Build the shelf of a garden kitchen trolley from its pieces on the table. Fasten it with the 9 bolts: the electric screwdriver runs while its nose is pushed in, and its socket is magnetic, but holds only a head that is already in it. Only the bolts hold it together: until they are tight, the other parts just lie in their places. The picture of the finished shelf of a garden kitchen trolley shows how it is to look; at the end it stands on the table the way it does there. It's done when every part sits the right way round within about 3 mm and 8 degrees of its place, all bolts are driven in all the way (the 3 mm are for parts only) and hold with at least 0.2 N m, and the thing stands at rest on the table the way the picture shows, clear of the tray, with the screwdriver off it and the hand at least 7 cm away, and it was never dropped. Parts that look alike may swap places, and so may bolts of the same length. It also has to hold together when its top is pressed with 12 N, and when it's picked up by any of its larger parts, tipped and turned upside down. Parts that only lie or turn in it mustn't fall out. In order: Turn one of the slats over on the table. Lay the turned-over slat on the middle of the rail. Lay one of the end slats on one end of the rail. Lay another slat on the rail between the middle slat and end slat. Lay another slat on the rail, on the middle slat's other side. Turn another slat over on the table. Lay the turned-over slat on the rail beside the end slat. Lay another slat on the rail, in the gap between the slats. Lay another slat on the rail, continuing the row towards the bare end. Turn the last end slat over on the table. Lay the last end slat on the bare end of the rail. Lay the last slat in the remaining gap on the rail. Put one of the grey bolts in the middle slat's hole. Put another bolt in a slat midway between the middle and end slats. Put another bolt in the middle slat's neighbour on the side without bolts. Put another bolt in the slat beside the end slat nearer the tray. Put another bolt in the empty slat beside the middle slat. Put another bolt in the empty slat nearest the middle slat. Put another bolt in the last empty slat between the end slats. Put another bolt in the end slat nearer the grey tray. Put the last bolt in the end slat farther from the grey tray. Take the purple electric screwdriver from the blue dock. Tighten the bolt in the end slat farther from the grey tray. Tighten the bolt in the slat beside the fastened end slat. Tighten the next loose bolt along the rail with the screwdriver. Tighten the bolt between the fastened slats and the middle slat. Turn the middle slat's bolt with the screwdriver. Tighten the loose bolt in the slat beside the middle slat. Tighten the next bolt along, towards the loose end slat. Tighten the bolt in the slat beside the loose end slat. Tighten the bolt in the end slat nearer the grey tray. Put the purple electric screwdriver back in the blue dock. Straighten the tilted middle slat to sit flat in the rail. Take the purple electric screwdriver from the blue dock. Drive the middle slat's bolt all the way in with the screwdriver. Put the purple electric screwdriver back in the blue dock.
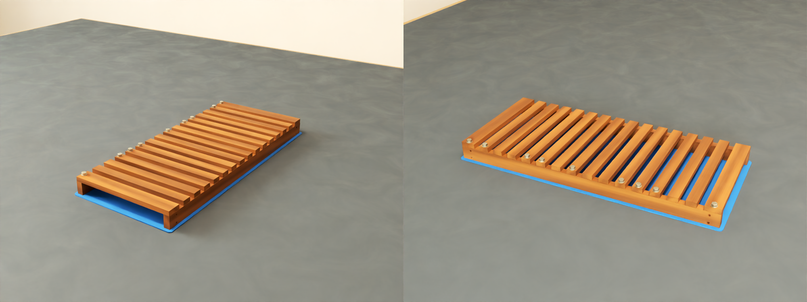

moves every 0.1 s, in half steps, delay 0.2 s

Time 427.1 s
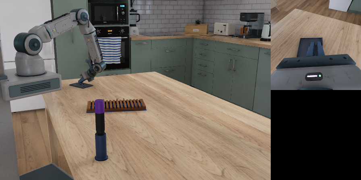C515 R401624754433558547558499582011e414510703

R501504499
hold
hold
hold
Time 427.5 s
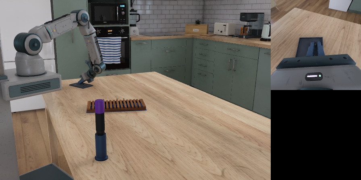C515 R401625754433558548558499582011e414511703

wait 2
R497502500
R492502503
R490502504
R493502504
hold
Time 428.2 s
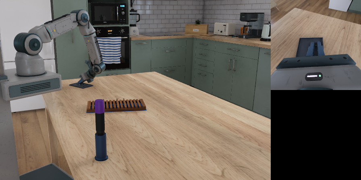C515 R400625755433558548558499582011e414510704

hold
hold
R500502500499500499489
hold
hold
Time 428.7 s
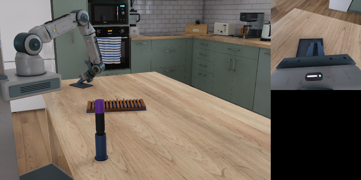C515 R399625755434558547558499582006e414510704

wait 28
R500496500
R501490499
R503478494500502500500
R507468484499504499500
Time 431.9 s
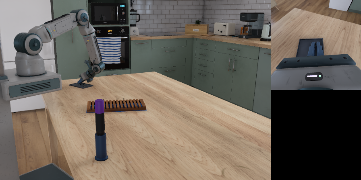C515 R399624755434558547558499582006e413509704

R515464464497504494500
R524464446494506492500
R532470426493510490500e495446470
R537476414491512489500
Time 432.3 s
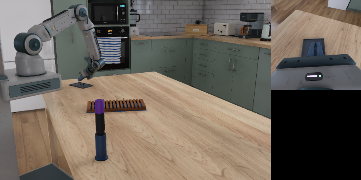C515 R402617748438562548560499580006e413500699

R542480410490512488500
R546480411487512488500
R549480414486514486500
R550480415486516486500
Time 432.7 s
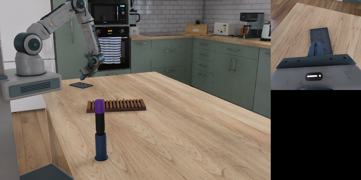C515 R411612729448570549568499574006e413489691

R556480418484516485500
R562480421483518483500
R564482421480520484500e484466476
R567484420478520485500
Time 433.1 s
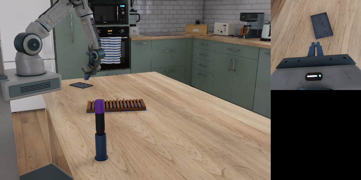C515 R422608712462581546576499565006e411480683

R567488423478520485500
R567492420477520484500
R564494418476520485500
R560500416477520486500
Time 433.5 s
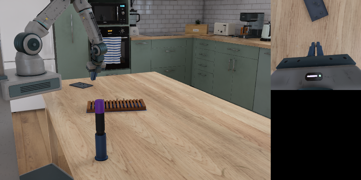C515 R436605695478590537585499553006e409474679

R557504416476520488500
R553506412476522488500e503508508
R544508410474522489500
R534510409474520489500
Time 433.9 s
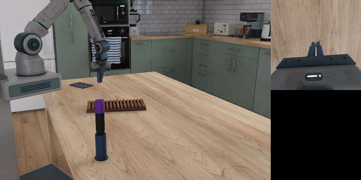C515 R448605676491597523592499539006e409474678

R524514405473520491500
R513518402474520492500
R502522405476520494500
R493524408476518494500
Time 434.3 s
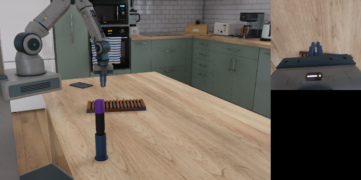C515 R454608656500600505597499525006e412477679

R490524424479516496500
R490522444483512498500
R493518463490508499500
R497512483
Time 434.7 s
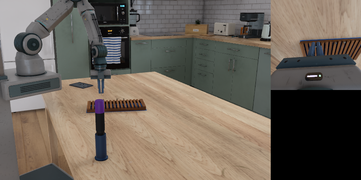C515 R452613640502599490599499514006e416482680

R500506494
hold
hold
hold
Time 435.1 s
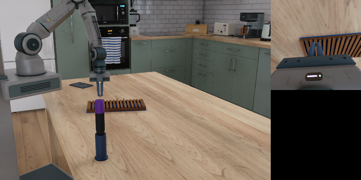C515 R452615637502599488599499512006e418483679

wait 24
R499504501
R497508503
R497514503
R497516506
R499514504499500499500
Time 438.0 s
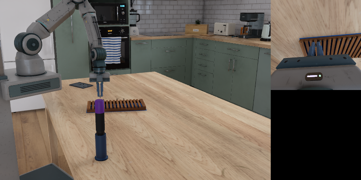C515 R451616638502599489599499512006e419484679

R499510504
R499508501
R501506499
hold
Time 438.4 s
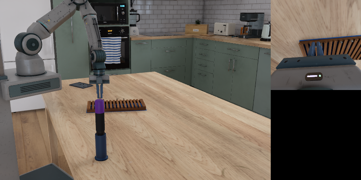C515 R451619639503599488599499512006e420485679

R501502499e500506506
R500502497497500500500
R501502499490500499500
R501502501483500498500
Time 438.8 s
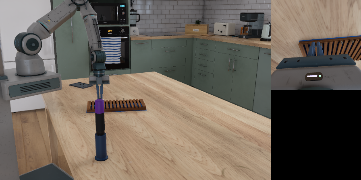C515 R451619638503599488599499512006e420486680

R500502503473500496500
R499502501466500495500
R499502504463500495500
R500502503469500495500
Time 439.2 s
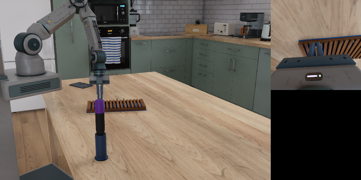C515 R451620638504596473599499512006e412494696

R501504501483500498500
hold
R500502500500500500500
hold
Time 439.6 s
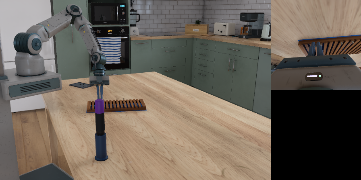C515 R451620639506590456599499512006e404506709

hold
hold
hold
hold
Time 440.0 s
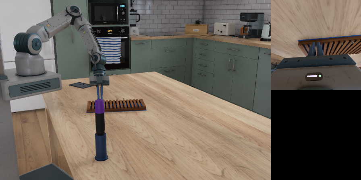C515 R451621639506590456599499512006e404506709

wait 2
R499502499
R497504500
R497506500
R497506497
R501504499
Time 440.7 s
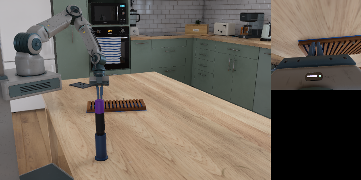C515 R451621639506590456599499512006e404506709

R506504500
R504504501
R499504501
R497502503
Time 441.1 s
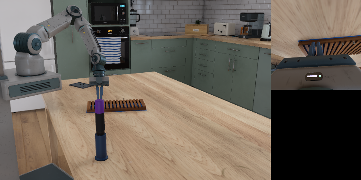C515 R451621639506590456599499512006e404506709

R499502504
hold
R499502501
R497502500
